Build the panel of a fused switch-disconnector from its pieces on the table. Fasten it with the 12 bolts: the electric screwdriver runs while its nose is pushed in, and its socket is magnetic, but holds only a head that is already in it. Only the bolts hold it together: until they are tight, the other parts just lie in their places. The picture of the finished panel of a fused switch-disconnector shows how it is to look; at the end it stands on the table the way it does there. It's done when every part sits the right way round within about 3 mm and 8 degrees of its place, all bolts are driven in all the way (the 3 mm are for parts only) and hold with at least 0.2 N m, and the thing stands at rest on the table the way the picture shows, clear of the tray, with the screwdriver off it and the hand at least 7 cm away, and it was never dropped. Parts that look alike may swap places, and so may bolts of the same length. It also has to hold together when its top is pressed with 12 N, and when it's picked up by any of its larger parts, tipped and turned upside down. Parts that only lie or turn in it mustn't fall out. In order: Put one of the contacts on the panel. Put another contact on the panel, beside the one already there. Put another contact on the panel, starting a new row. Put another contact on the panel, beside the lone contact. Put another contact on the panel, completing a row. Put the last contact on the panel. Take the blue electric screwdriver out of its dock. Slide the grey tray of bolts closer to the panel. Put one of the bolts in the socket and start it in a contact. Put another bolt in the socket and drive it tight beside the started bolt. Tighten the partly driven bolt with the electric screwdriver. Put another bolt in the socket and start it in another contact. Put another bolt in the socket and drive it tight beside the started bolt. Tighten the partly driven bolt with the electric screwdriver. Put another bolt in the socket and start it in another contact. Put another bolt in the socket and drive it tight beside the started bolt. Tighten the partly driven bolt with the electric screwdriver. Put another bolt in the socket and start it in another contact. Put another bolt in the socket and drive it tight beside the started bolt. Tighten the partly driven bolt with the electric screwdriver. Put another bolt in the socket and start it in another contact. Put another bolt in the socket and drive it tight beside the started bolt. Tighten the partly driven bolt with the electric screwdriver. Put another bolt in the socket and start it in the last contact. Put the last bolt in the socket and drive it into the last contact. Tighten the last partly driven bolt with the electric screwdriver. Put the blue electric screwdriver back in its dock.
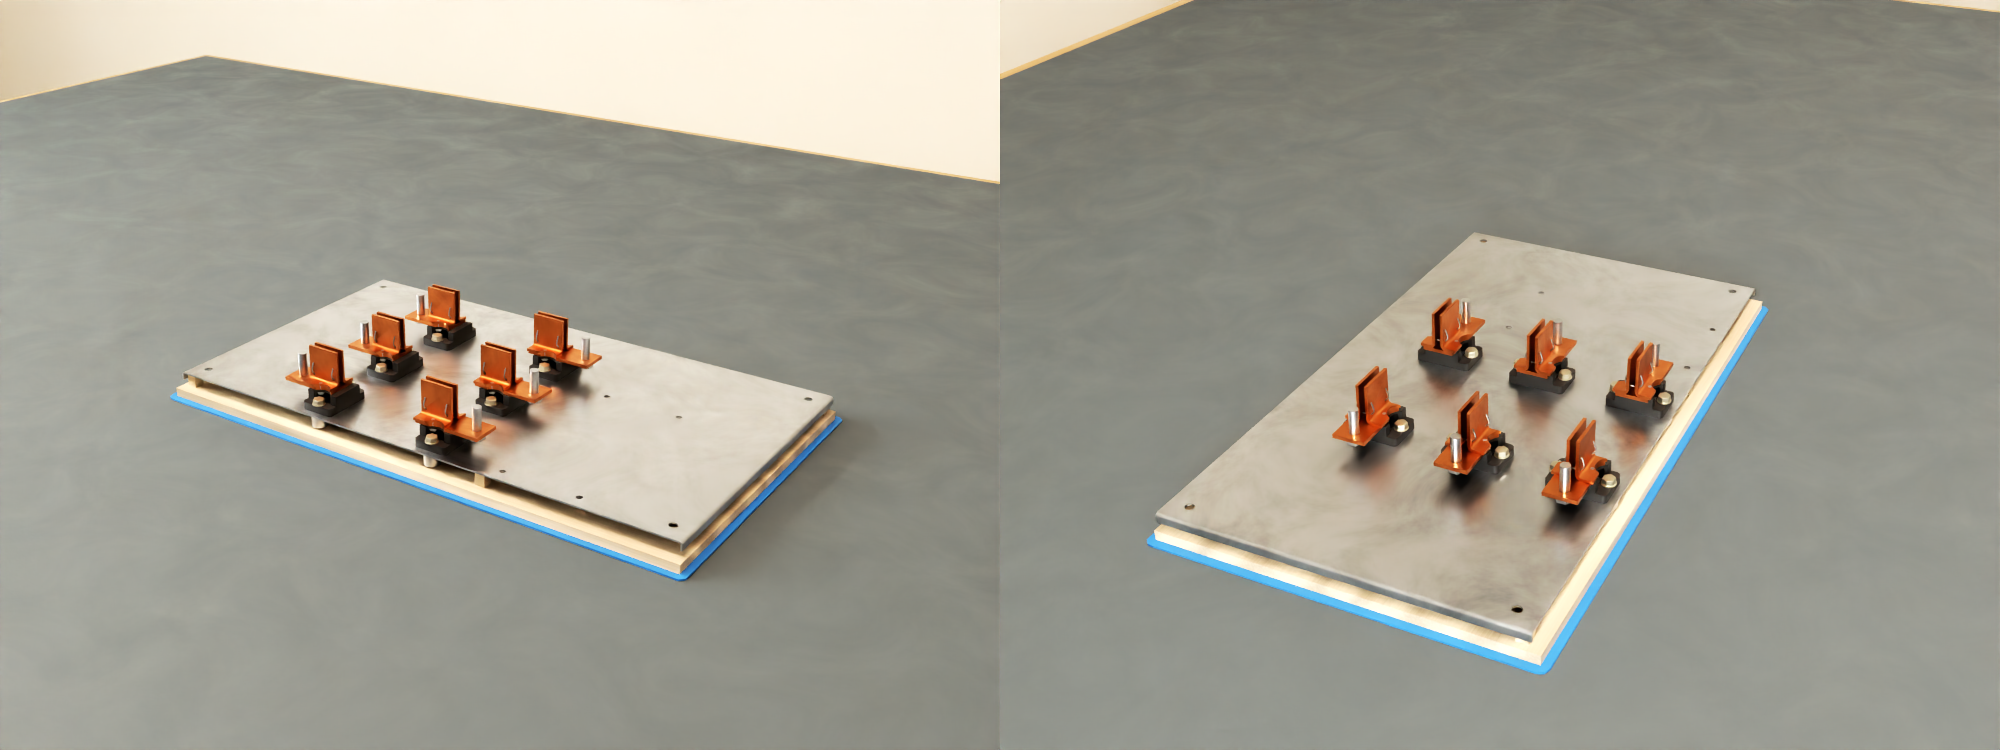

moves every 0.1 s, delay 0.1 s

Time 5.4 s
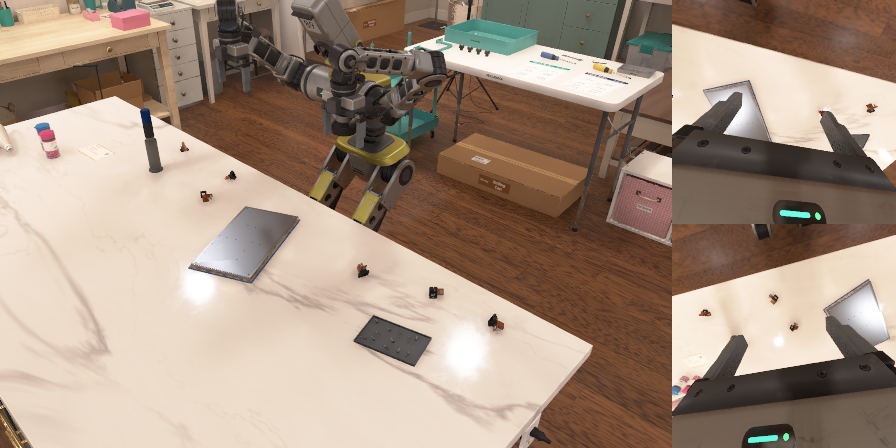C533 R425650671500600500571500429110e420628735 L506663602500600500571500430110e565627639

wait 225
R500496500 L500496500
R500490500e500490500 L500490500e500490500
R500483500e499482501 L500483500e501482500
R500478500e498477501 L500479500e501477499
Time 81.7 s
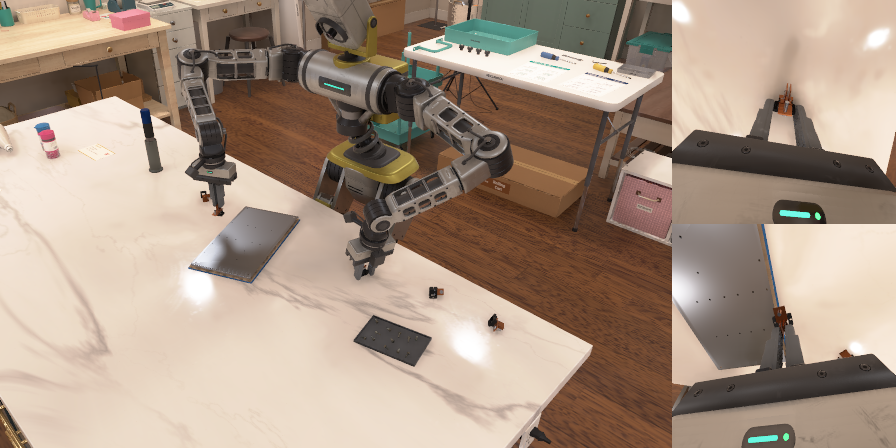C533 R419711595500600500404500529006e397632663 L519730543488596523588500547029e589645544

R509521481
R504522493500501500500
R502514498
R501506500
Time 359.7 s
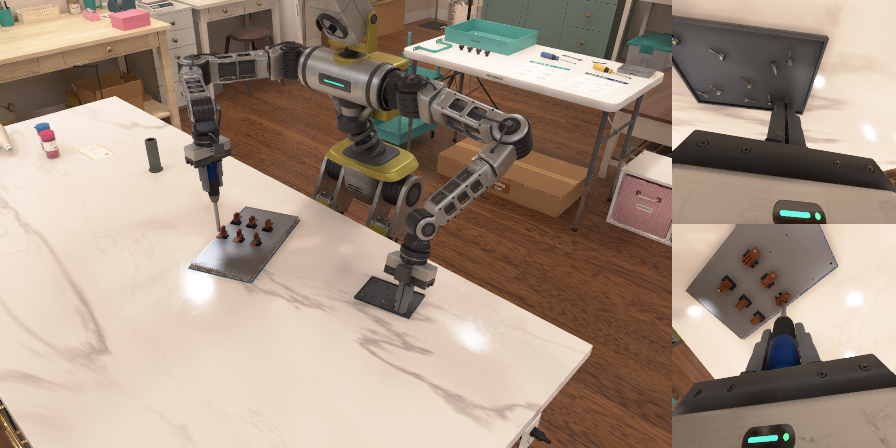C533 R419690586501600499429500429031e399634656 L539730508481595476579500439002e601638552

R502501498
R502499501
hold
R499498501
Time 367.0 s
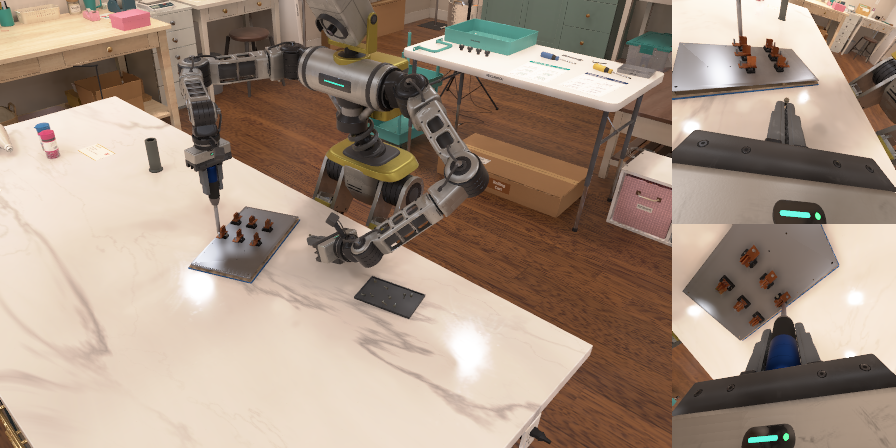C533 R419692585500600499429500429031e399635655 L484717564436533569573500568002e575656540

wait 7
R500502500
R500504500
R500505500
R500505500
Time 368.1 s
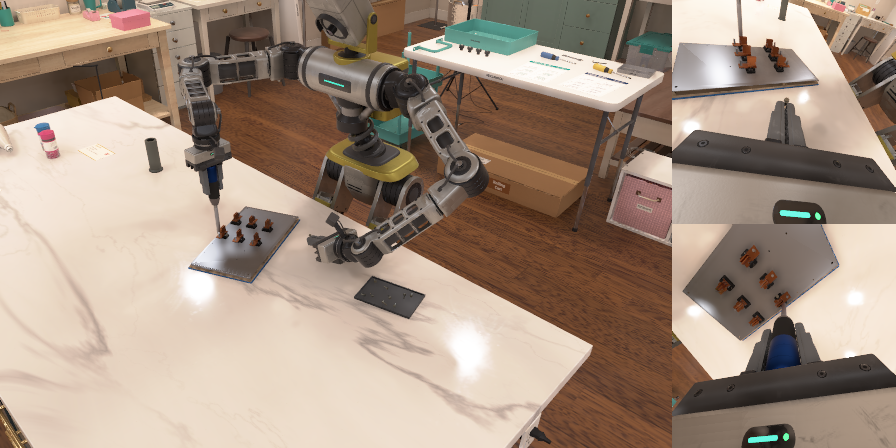C533 R419692585500600499429500429031e399635655 L484717564436533569573500568002e575656540

R499505500
hold
R500504499
hold
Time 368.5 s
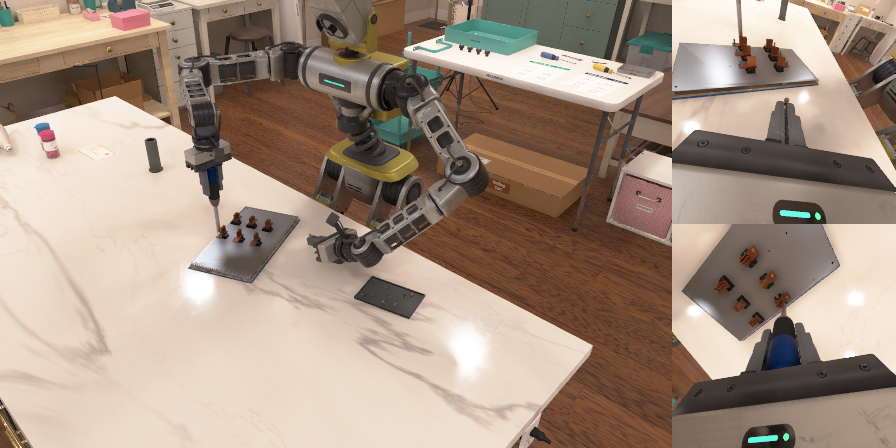C533 R419693585501600499429500429031e399636656 L484717564436533569573500568002e575656540

hold
hold
hold
R500504500
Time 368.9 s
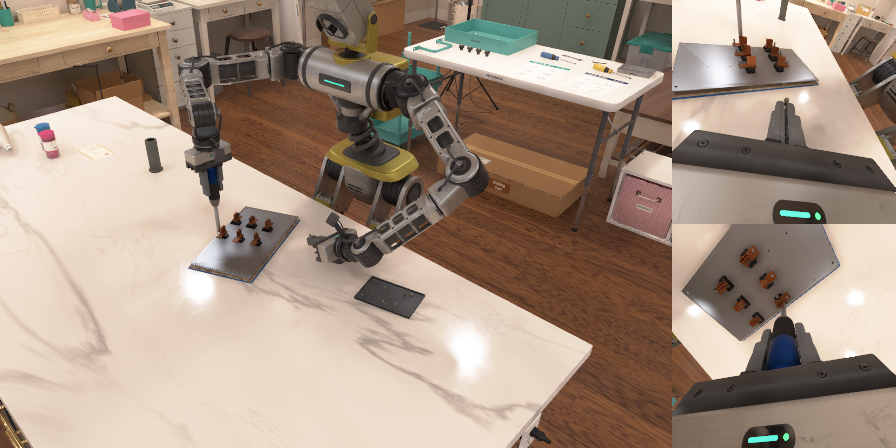C533 R419693585500600499429500429031e400636655 L484717564436533569573500568002e575656540

hold
hold
R500505499
L500500500
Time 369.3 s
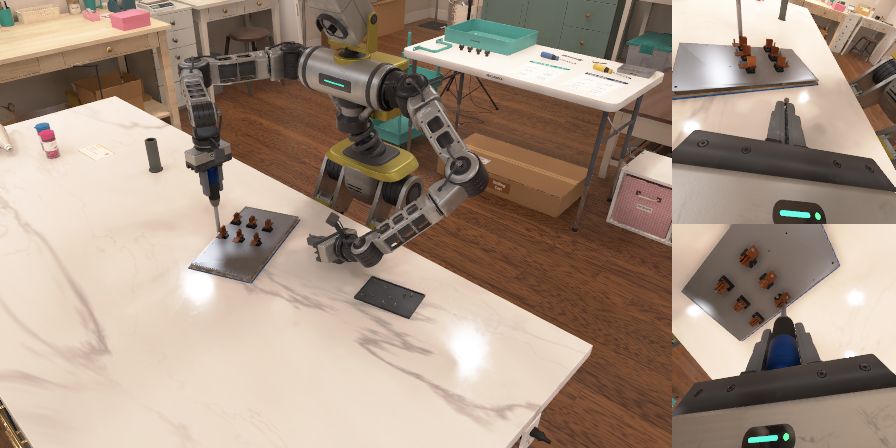C533 R419693585500600499429500429031e400636655 L484717564436533569573500568002e575656540

hold
R500504500
hold
hold
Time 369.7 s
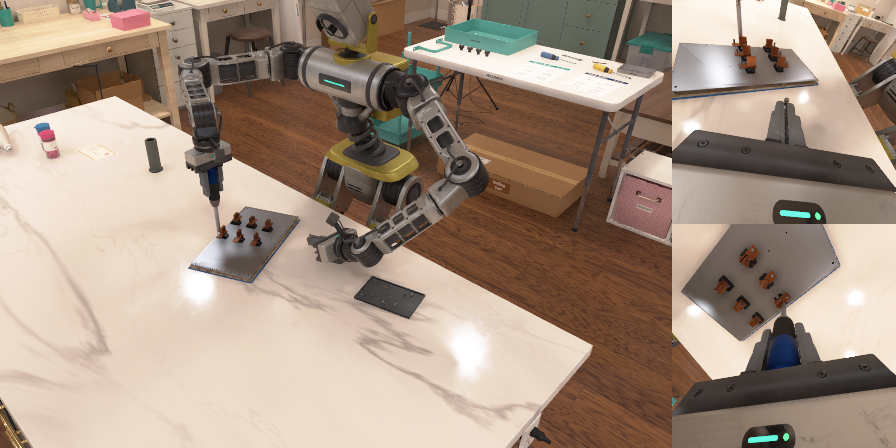C533 R419693585500600500429500429031e400636655 L484717564436533569573500568002e575656540

hold
R501504500
hold
hold
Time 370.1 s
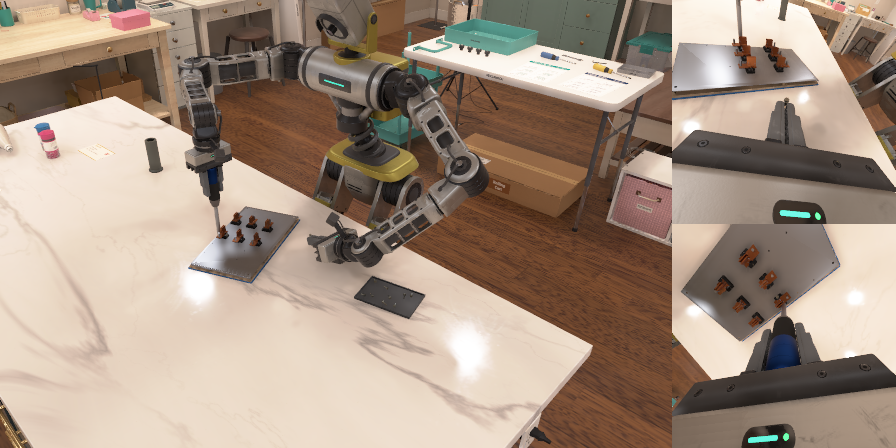C533 R419693585500600499429500429031e400636655 L484717564436533569573500568002e575656540

hold
R500504500
hold
hold
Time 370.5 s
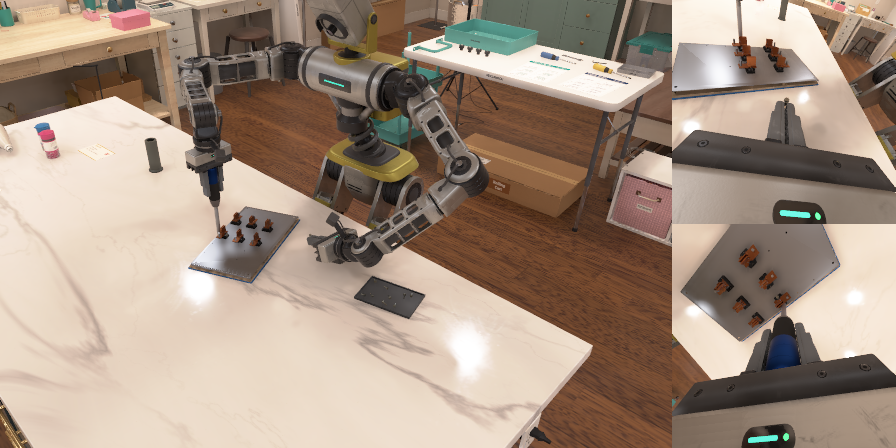C533 R419693585500600499429499429031e400636655 L484717564436533569573500568002e575656540

hold
hold
R500503500
hold
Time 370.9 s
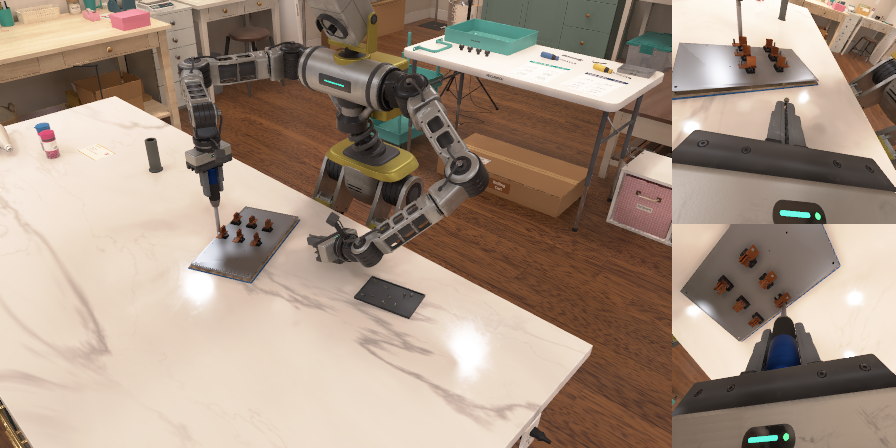C533 R419693585500600499430499429031e400636655 L484717564436533569573500568002e575656540

hold
hold
R500502500
R500500500
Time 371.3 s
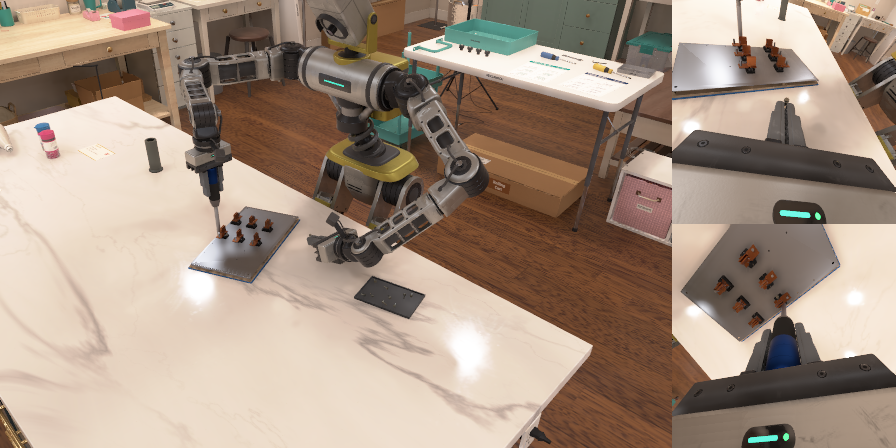C533 R419693585500600499429499429031e399636655 L484717564436533569573500568002e575656540

R500499500
R499499499
hold
hold
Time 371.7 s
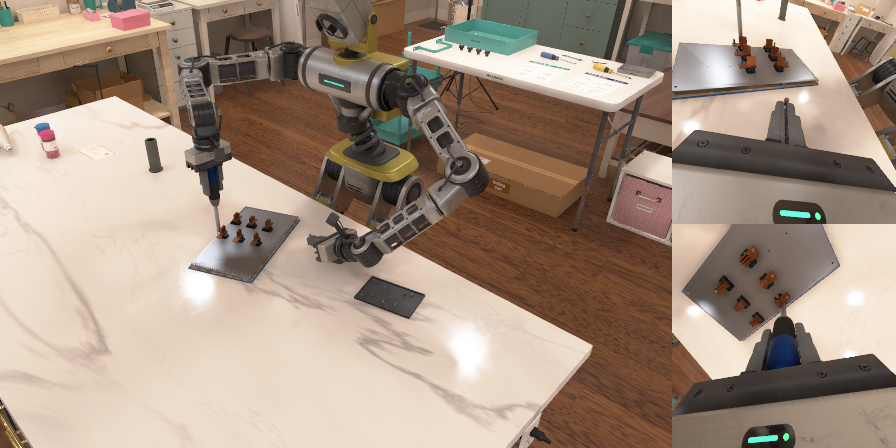C533 R419693585500600499429500429031e399636655 L484717564436533569573500568002e575656540

hold
hold
hold
hold
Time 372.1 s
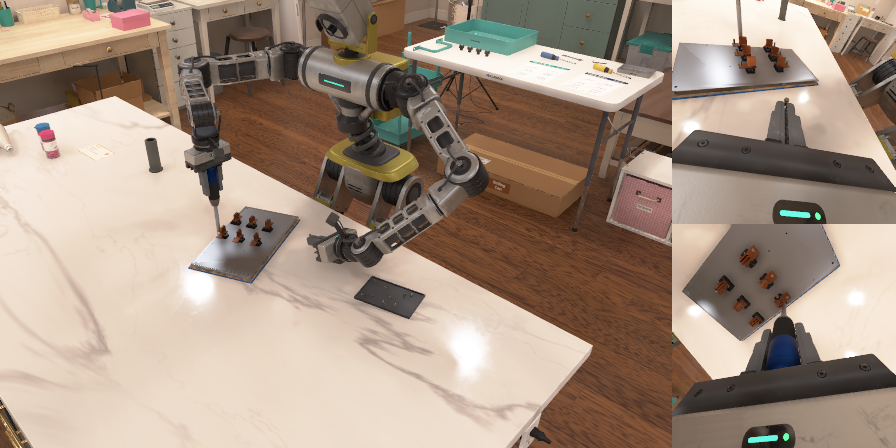C533 R419693585501600499429500429031e400636655 L484717564436533569573500568002e575656540

hold
hold
hold
hold
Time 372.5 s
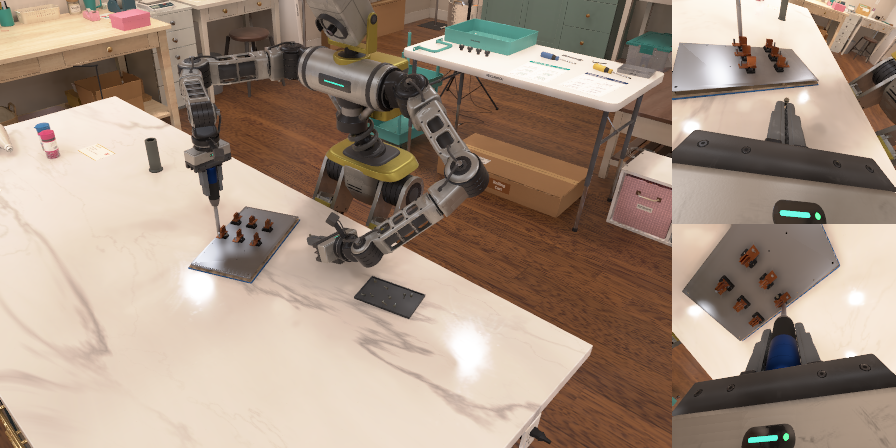C533 R419693585501600500429500429031e400636655 L484717564436533569573500568002e575656540

R500497500
R501491500
R502482499
R505473499
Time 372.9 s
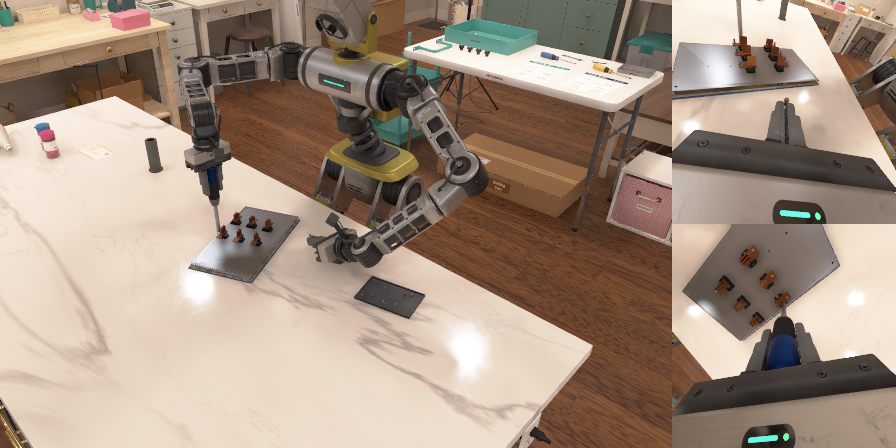C533 R419692585501600499429500429031e399635655 L484717564436533569573500568002e575656540

R510480498
R515497494
R515512493
R509516496
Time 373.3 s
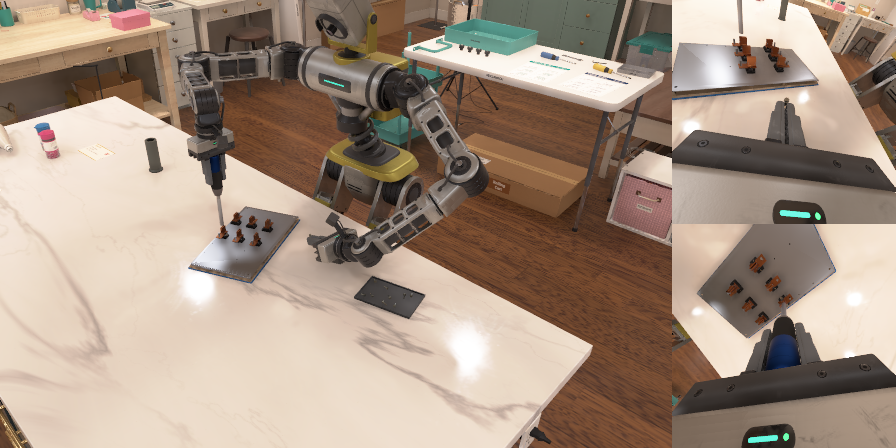C533 R423685584500600499429499429031e400632653 L484717564436533569573500568002e575656540

R502512499
R500507501
R499504501
R499502501
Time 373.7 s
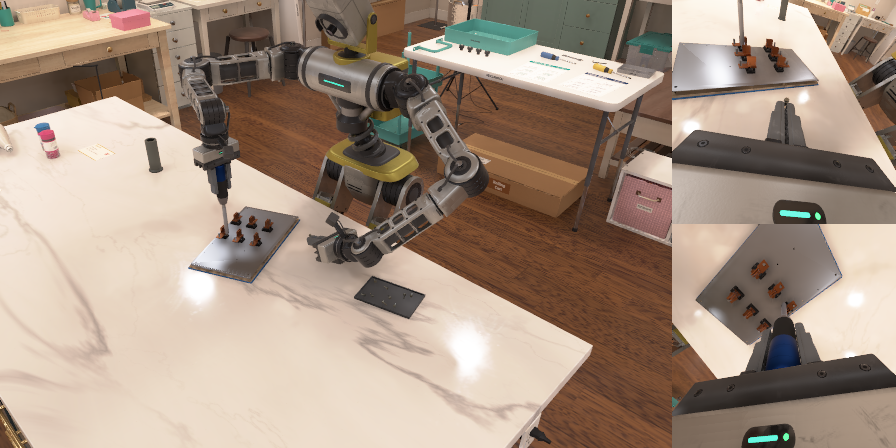C533 R425690583501600499429500429031e401635652 L484717564436533569573500568002e575656540

R499501501
R500501501
hold
hold
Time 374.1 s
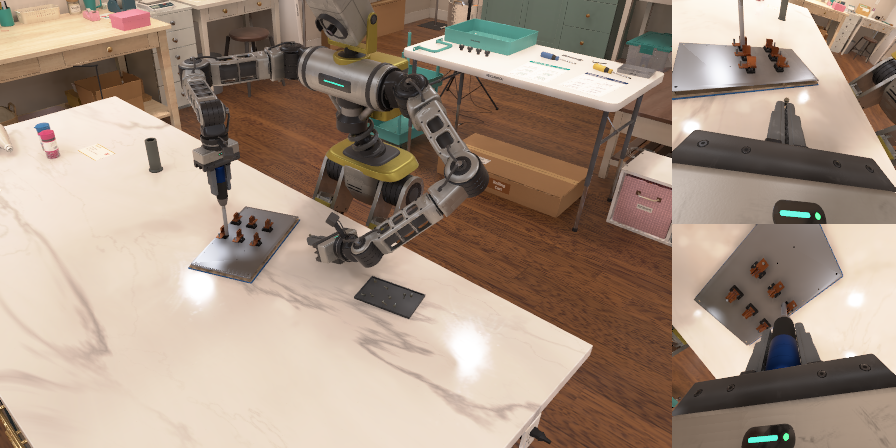C533 R425691583500600499429500429031e401635652 L484717564436533569573500568002e575656540

hold
R499501500
R499502500
R499503500
